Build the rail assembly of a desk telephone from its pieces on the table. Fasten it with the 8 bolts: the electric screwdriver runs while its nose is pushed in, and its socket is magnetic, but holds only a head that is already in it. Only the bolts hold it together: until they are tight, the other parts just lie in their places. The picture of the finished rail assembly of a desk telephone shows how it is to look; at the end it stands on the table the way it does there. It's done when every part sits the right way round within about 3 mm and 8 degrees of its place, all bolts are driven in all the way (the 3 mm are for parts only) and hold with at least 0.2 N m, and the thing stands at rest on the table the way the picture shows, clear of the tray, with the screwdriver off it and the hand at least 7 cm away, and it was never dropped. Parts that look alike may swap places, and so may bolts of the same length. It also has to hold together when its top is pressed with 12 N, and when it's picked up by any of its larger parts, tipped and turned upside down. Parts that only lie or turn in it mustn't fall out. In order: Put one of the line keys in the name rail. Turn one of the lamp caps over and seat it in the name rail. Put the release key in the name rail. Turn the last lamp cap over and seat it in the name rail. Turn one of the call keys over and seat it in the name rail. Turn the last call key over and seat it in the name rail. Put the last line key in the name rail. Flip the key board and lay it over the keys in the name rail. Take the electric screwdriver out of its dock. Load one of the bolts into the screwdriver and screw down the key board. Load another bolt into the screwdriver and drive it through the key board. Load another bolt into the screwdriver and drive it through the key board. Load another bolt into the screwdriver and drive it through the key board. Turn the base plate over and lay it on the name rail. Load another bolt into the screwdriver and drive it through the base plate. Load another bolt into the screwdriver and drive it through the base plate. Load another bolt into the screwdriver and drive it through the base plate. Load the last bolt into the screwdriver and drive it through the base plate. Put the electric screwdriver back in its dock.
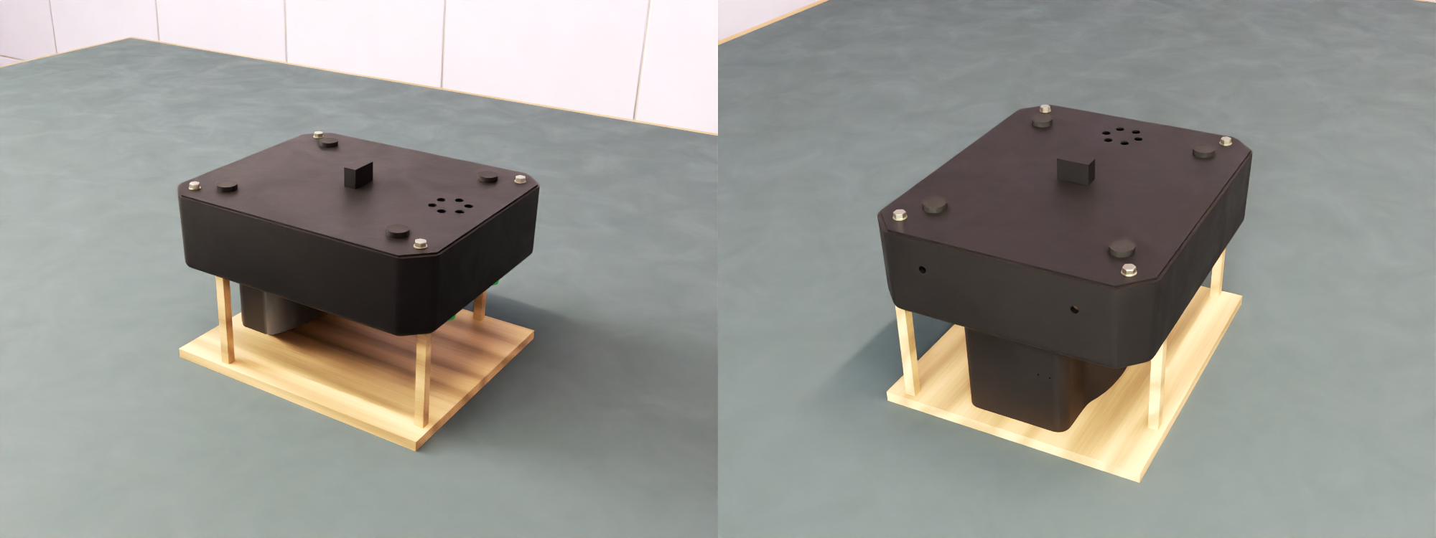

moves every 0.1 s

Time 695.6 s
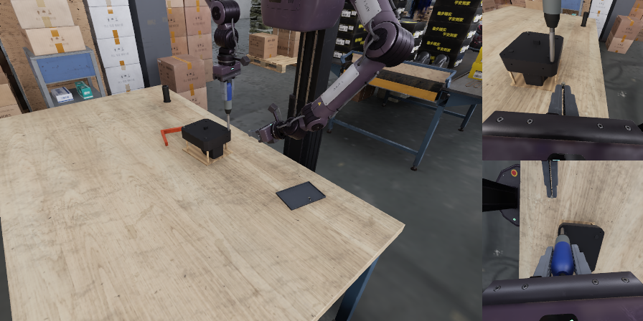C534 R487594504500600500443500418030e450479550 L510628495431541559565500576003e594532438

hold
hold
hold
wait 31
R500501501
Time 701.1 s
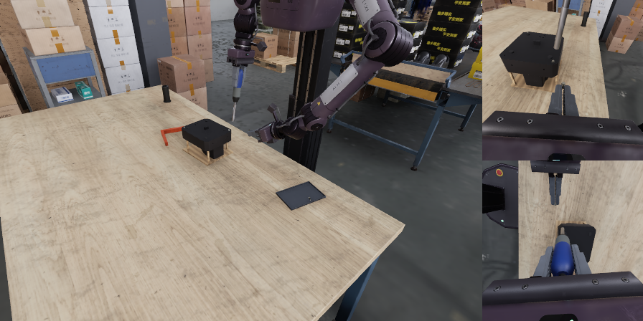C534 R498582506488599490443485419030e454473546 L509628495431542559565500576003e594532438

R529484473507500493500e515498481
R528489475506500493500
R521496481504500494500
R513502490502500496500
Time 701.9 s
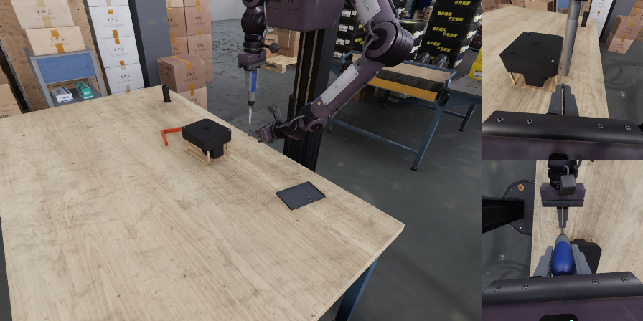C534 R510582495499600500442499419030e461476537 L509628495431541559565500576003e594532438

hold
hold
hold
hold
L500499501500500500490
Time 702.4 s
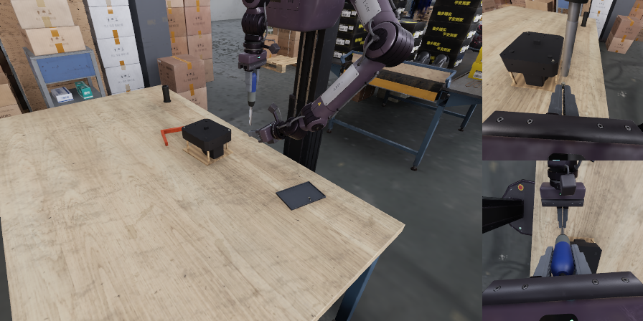C534 R510582495499600500442499419030e461477537 L510628495431541559565500576003e594532438

hold
hold
hold
hold
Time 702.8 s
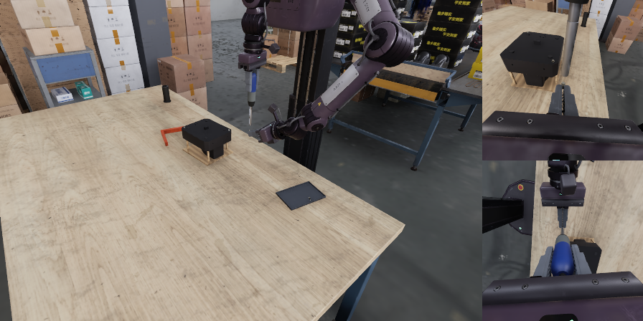C534 R510582495499600500442499419030e461477537 L510628495431541559565500576002e594532438

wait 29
L500498502
L500495501499500500500
L501492500
L502490501
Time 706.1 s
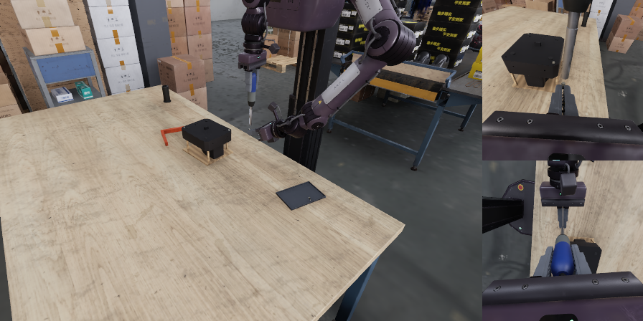C534 R510582495499600500442499419030e461477537 L510626495431542559565500576002e594530438

L502490502
L501492501
L500494500
L501495501
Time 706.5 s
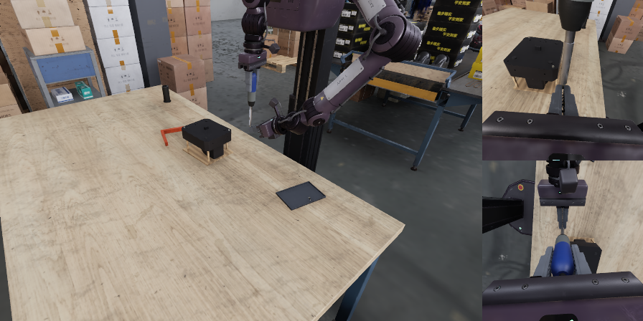C534 R510582495499600500442499419030e461477537 L510622495431542559565500576002e596528436

hold
L501499501
L501499501500500501500
L502498500501500502500
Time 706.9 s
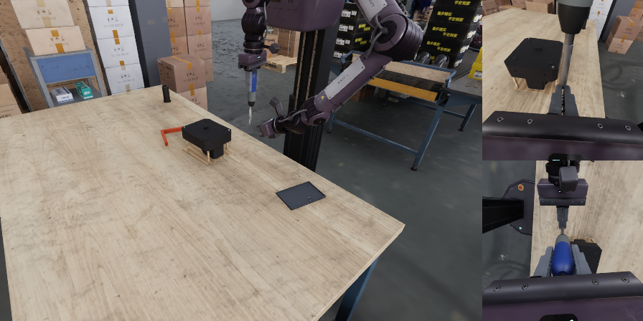C534 R510582495499600500442499418030e461477537 L510622494431542559565500576002e597527436

L501498501503500504500
L499499502506500507500
L498499503508500509500
L498498503508500509500
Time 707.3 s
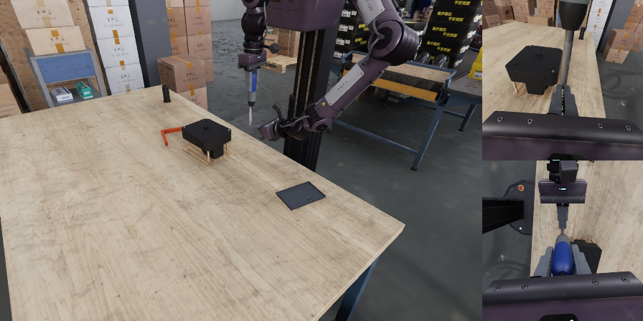C534 R510582495499600499442499419030e461477537 L510622494427529562565500576002e596532439

R500499502500503501500 L499497503506500507500
R501499501500509500500 L499498502
R500499501500514500500e500502500
R500499501500516500500
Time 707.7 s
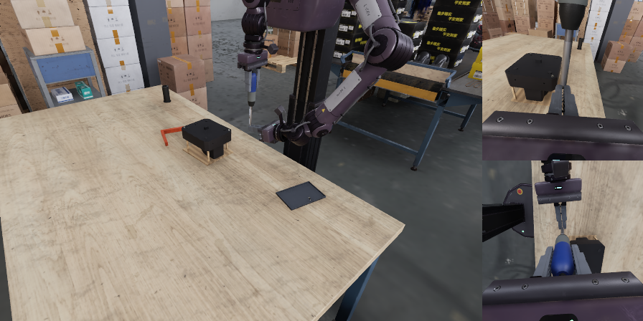C534 R510582495499600500432499426030e461477536 L510621495426522564565500576002e596535441

R500499501500517500500
R500499502499518500500
R501499502499518500500
R501499502500518500500
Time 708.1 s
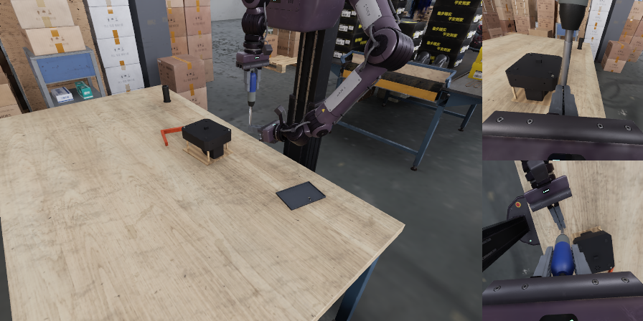C534 R510582495499600500415499447030e460480537 L510621495426522564565500576001e596535441

R501499501500518500500
R501499501500518500500
R501499501500518500500e499503501
R501499502499518499500 Le497500500
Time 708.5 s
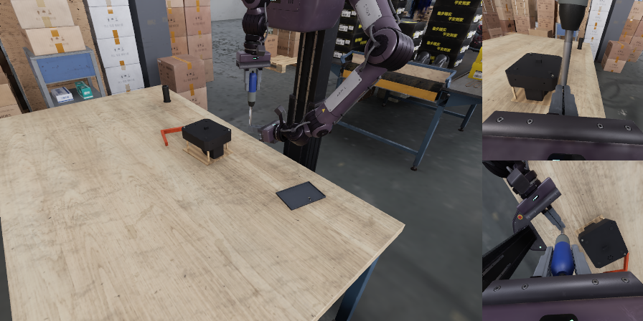C534 R510582494498600501404499473030e459482537 L510621495426522564565500576001e596535441

R500498502499517499500
R500498502500517500500
R501500502500517499500
R502499501500515499500
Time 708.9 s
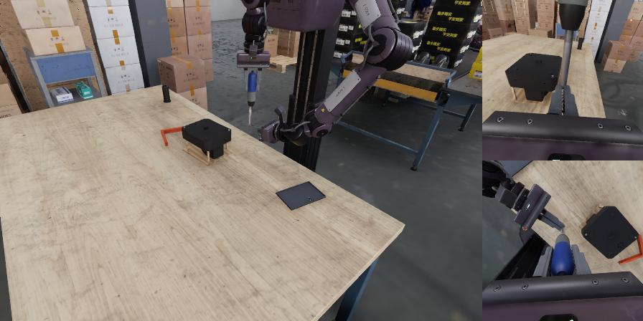C534 R510582495499600501400499500030e458484538 L510621495426522564565500576002e596535441

R502499501500508500500
R501499501500499500500
R500499502500495499500 L500498502
L500498502
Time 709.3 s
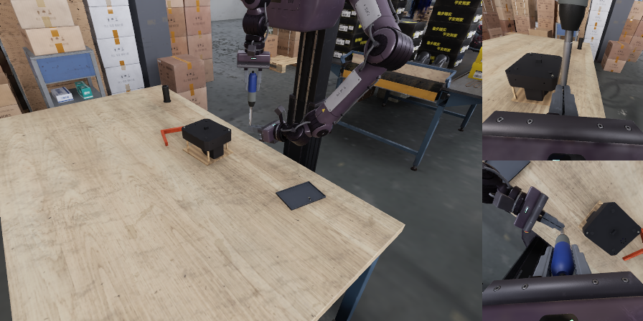C534 R510582494499600501400498503030e459484537 L510621495426522564565500576001e596535441

hold
hold
L500498501
hold
hold
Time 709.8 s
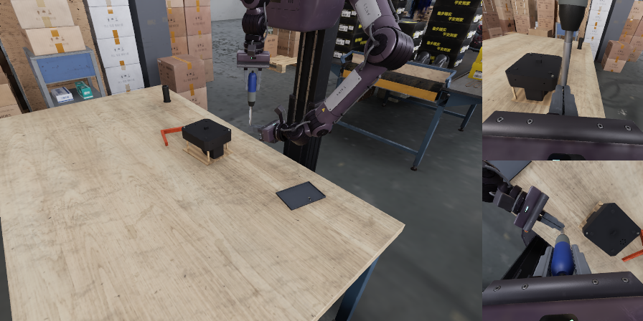C534 R510582495499600501400499503030e458484537 L510621495426522564565500576001e596535441

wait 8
L500499502500500500514
L500499501500500500508
hold
L500499501
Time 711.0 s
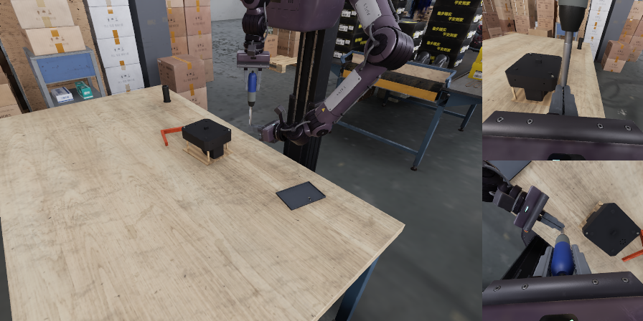C534 R510582495499600501400499503030e458484537 L510621495426522564565500576001e596535441

hold
hold
hold
L502501500
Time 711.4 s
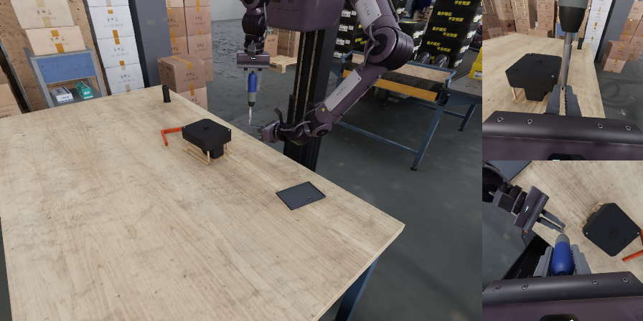C534 R510582495499600501400499503030e458484537 L510621495426522564565500576008e596535441

R501498502 L504502498
R499497501 L507503495501499498500
R496496500 L509504492504498494500
R490495499 L510505491508497489500
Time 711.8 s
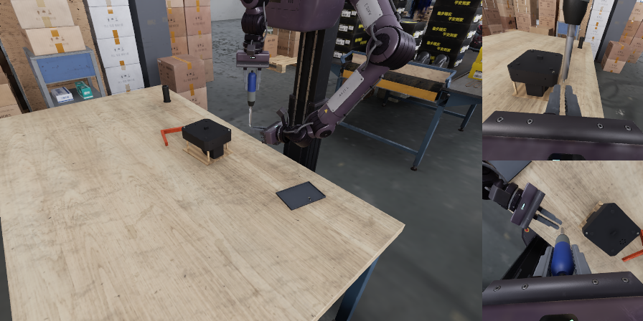C534 R509581494499600501400499503030e458484538 L512622492426523563564495577008e597534441

R481495497500501500500 L510505489511495485500
R470496493500502500500 L510505488515492478500
R462498490499502500500 L510505489518490473500
R458501489499502500500e491496512 L510505488519489472500
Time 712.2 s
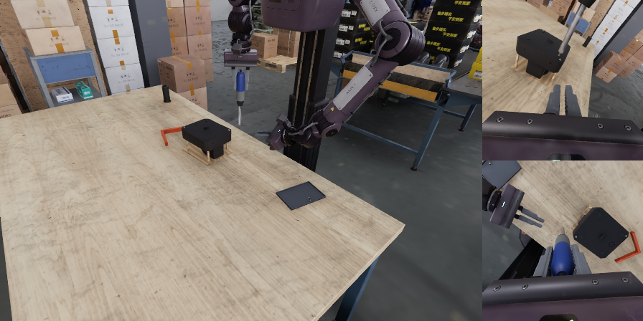C534 R497580491499600501400499505030e454483543 L517625487428532561547459578008e602531439

R456502489500502500500 L511505487520488472500
R454502488500502500500 L510505486520486472500
R455503489499502500500 L511506487519485472500
R461505491499502501500 L510505487517485473500
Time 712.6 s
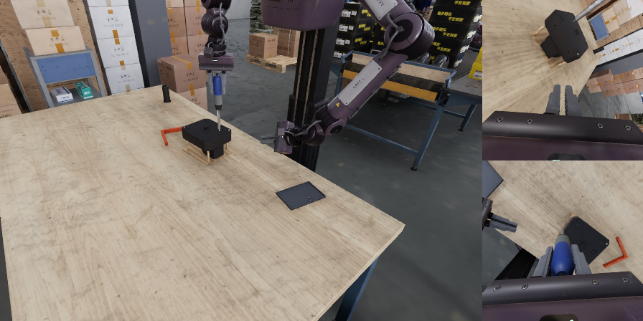C534 R477582485500600501400500508030e451483547 L522627480432544558506424565008e606526439

R471508494 L509504487516484474500
R481510497500501500500e503504496 L509504487517482475500
R488510498500501500500 L511504487517481474500
R495506500 L511504487517480474500e503493498
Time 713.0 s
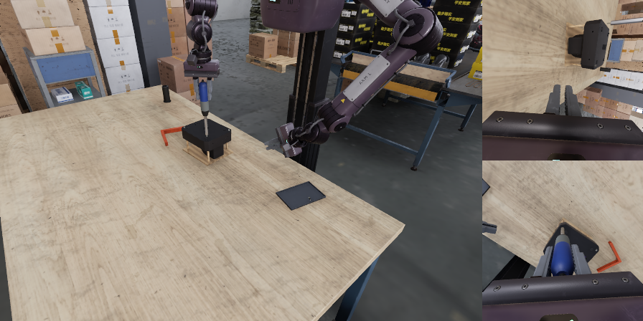C534 R467587482500600501400500510030e451485547 L526630474437556554459417538008e610524438

R499503501 L510504486516479475500
L510505487516478475500
L511505487515477475500
L511504487514477477500
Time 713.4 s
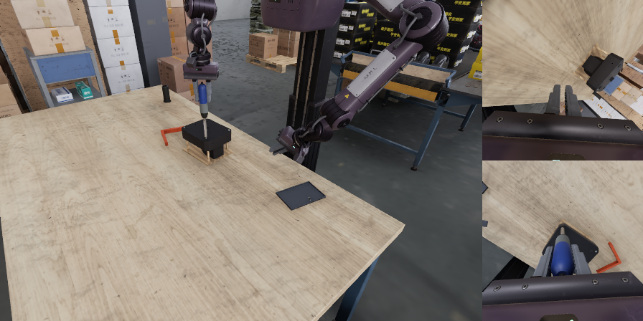C534 R466588482500600501400500510030e451485547 L530632467443567548423436499008e612521438

L510503488513477478500
L510503487513475478500
L511504486512474478500
L512504486512473478500
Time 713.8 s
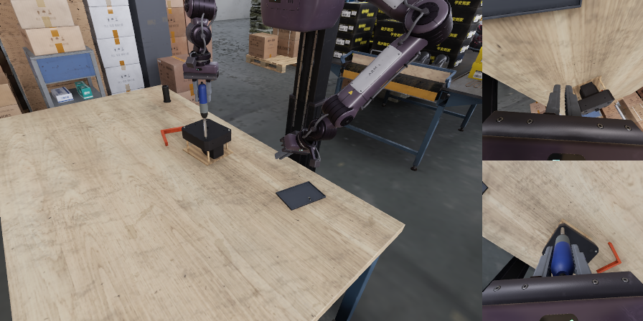C534 R466588482500600501400500510030e451485547 L535634461450576542415469457008e614519438

L511504487511472478500
L510504487510471479500
L510504487510470480500
L510504487509471482500
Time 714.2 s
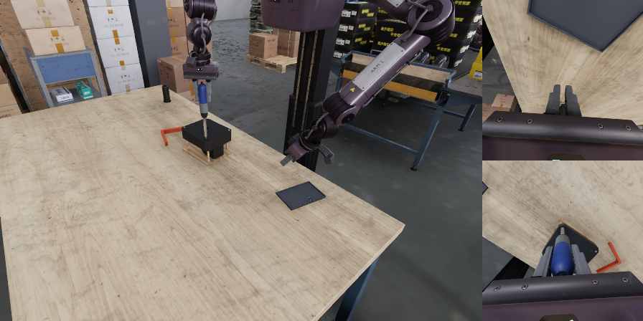C534 R466588482500600501400500510030e451485547 L539636454459584535439504421008e616518438

L510504488508471483500
L511503488507470483500
L511503486506469483500
L511504486506467483500e496500498
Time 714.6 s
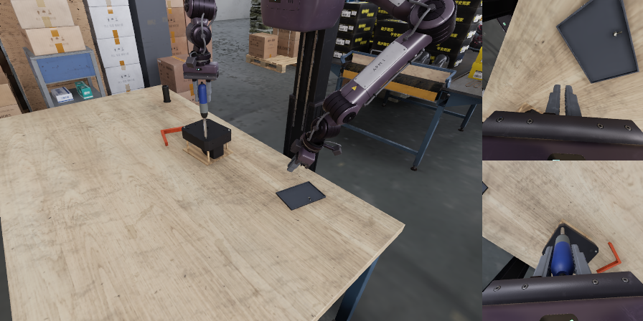C534 R466588482500600501400500510030e451485547 L544638448467590528485524404008e616518439

L511505487505467484500
L511504486504467485500
L511503487504466486500
L511503487502467487500
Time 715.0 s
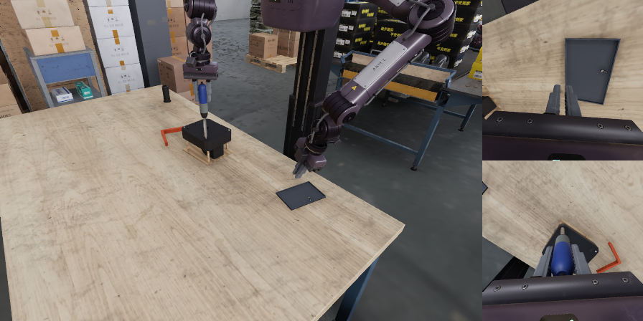C534 R466588482500600501400500510030e451485547 L549640441476595520540528413008e616518438

L511503487501468488500
L511503487501466489500
L511503486500465489500
L511503486499465489500
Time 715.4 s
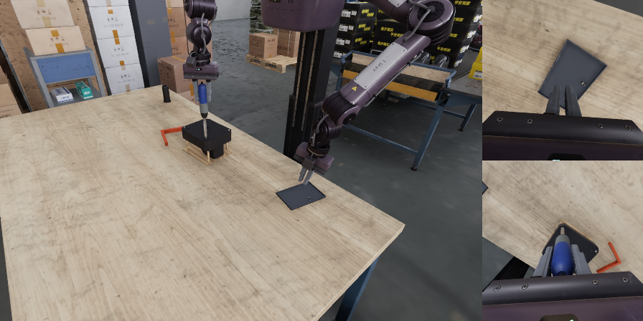C534 R466588482500600501400500510030e451485547 L554642434486598511582518446008e616520439

L511503486498464490500
L511503487497465491500
L511504488497468492500
L509506490497474494500e493506500
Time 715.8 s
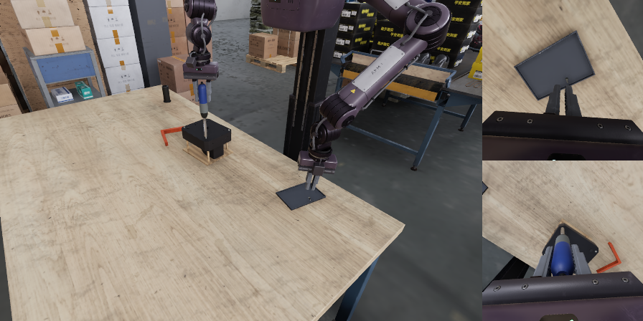C534 R466588482500600501400500510030e451485547 L559644428496600503600504496008e615523440

L506508494498481497500
L503509496498489498500
L502510499499495499500
L501507501
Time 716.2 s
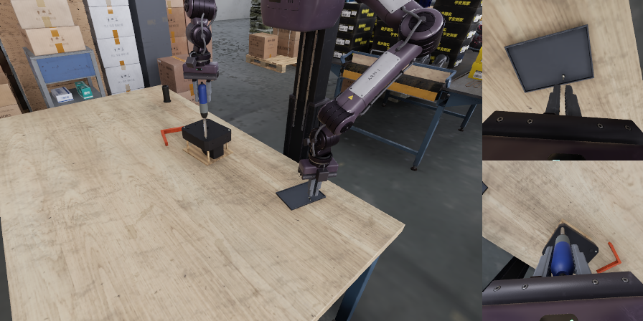C534 R466588482500600501400500510030e451485547 L561648425500600500599500515008e612525440

L500504501
L499501502
hold
hold
hold
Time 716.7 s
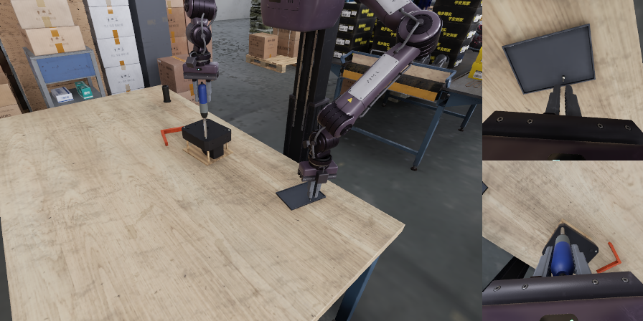C534 R466588482500600501400500510030e451485547 L561650426500600500599500515008e612526441

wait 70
R501499503 L500500503
R501500504 L500502506500499500500
R501502504 L500504510500498499500
R501503504 L499505511
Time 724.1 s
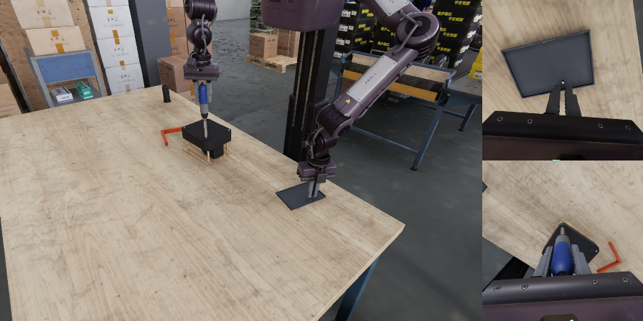C534 R467589483500600501400500510030e451485547 L561651428501600500599499517008e612527441

R500502503 L499504510499499500500
L500503507499499500503
R500499502 L500501504
L500500502
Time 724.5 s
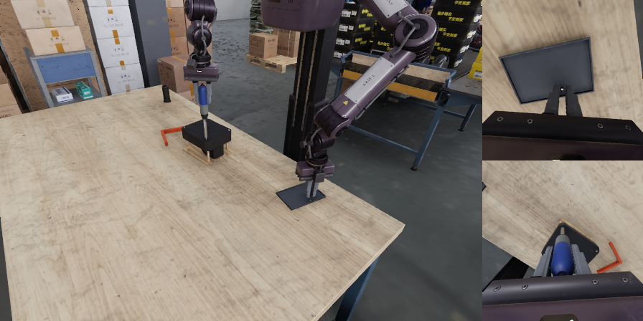C534 R466590483500600501400500510030e451486547 L560653430501600500598499518011e611529442

L500500502
L501501502
L501504501
L500505501
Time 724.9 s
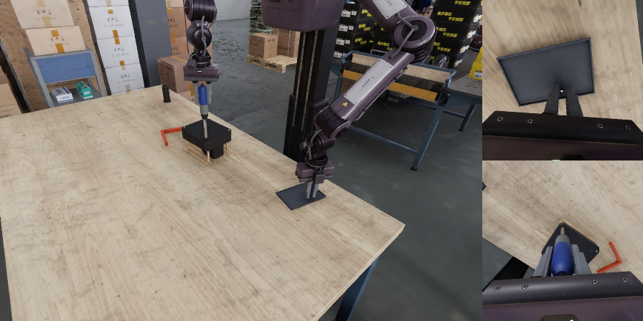C534 R466590483500600501400500510030e451486547 L561654430501600500598499518011e611529442

L500504501
L500502501
L500501501
hold
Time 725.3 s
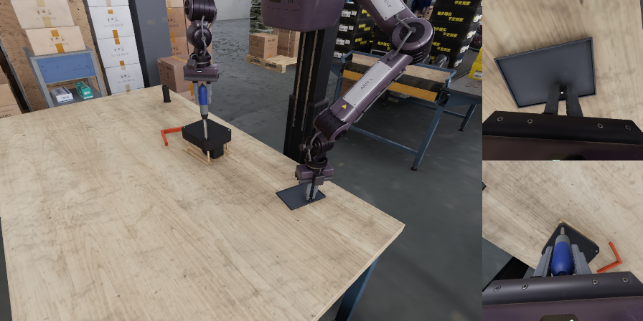C534 R466590483500600501400500510030e451486547 L560656430501600500598499518011e610530442

hold
L500499501500500500496
hold
hold
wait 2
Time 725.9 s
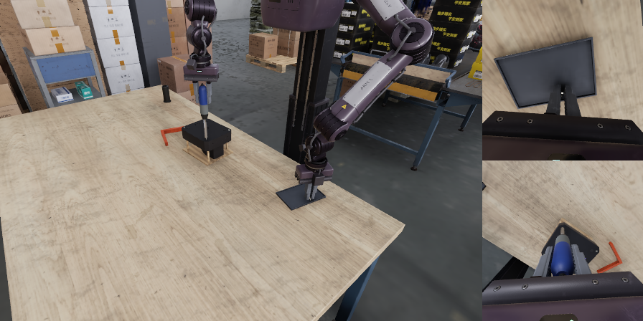C534 R466590483500600501400500510030e451486547 L560656430501600500598499518007e610531442

L499499503
L499499505
L498498507
L497498508
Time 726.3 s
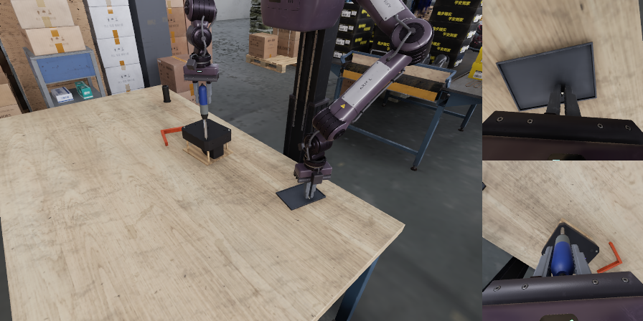C534 R466590483500600501400500510030e451486547 L559655432501600500598499518007e610531443

L497498507
L498499505500500500504
L500499503
hold
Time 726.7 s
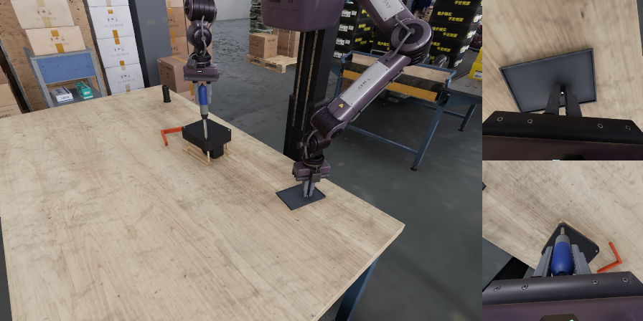C534 R466590483500600501400500510030e451486547 L559655434501600500598499518011e610531443

L501499499
L501499497
L501499495
L501499493
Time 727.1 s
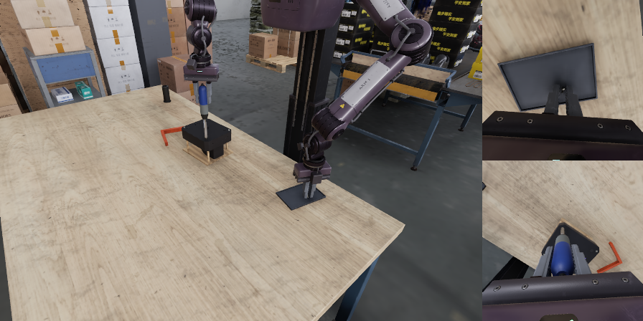C534 R466590483500600501400500510030e451486547 L559655431501600500598499518011e610531443

L501499494
L501499496
hold
hold
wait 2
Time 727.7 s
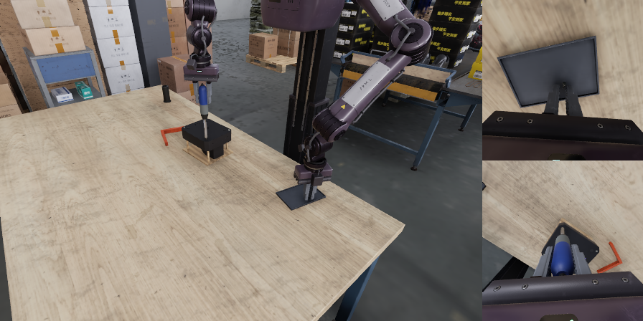C534 R466590483500600501400500510030e451486547 L559655430501600500598499518011e609531442

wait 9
R501499502
R501500502
R501501501
hold
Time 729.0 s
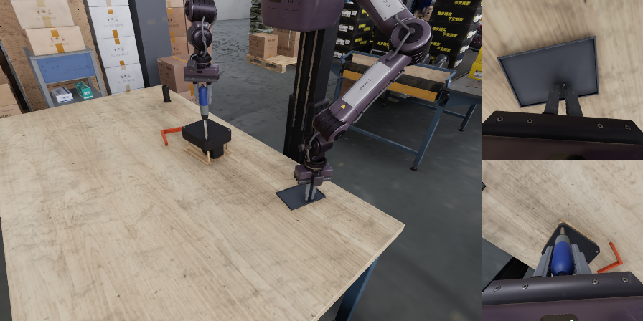C534 R467591483500600501400500510030e451486547 L559655430501600500598499518011e609531442

R500500502
R500501502
R500501502
R500500502
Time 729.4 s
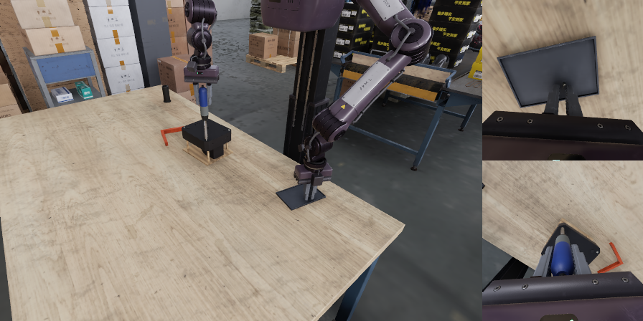C534 R466592483500600501400500510030e451487547 L559655430501600500598499518011e609531442

R500500502
hold
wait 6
L500500501
L501501501
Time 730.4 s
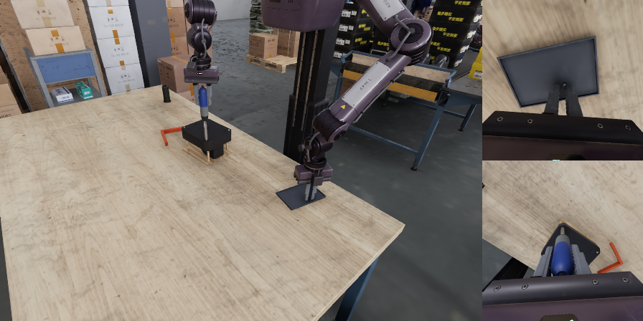C534 R466592483500600501400500510030e451487547 L559656430501600500598499518011e609531442

hold
hold
L500499502500500501497
L500499502500500500508
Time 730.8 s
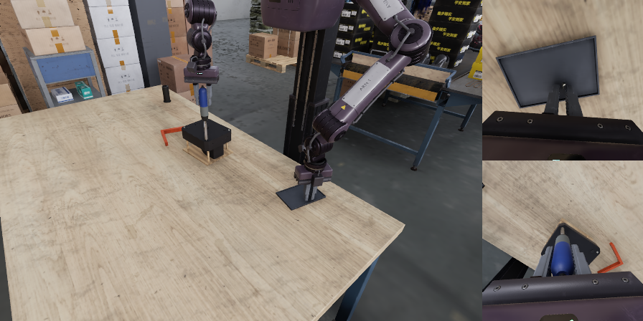C534 R466592483500600501400500510030e451487547 L559656430500600500598500518011e610531443

L500499501
hold
hold
L500499501500500501497
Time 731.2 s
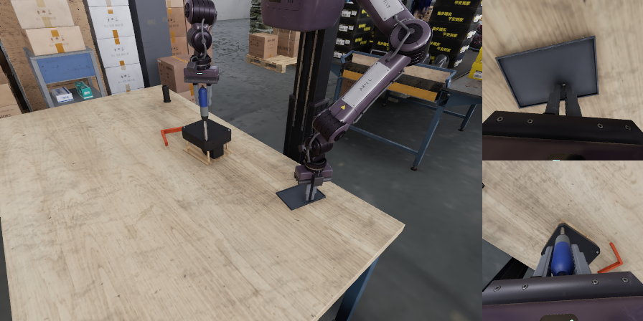C534 R466592483500600501400500510030e451487547 L559656430501600500598499518009e609531443

L500499501500500501497
hold
hold
hold
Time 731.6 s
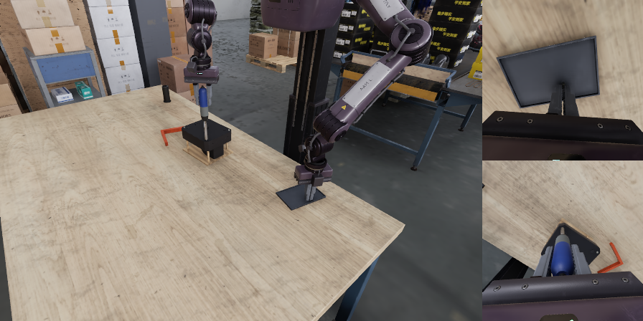C534 R466592483500600501400500510030e451487547 L559656430500600500598500518003e610531443

hold
hold
hold
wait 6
L500497501
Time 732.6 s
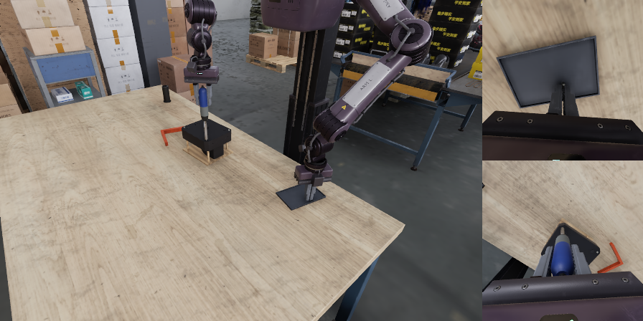C534 R466592483500600501400500510030e451487547 L559656430500600500598500518003e610531443

L500494502
R501500501 L499488504500499500500
R501501501 L496483508502498502500
R501502501 L490481516505496505500
